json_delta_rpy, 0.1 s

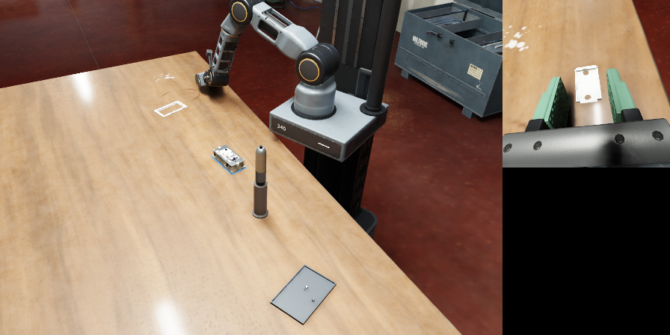R 13 -591 23, -37 -83 -42, -91 41 0, 46. Base. Camera 1279 721 934, -61 -50 -61, -63 77 0

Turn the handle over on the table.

{"arm": {"grip": 0.47}}
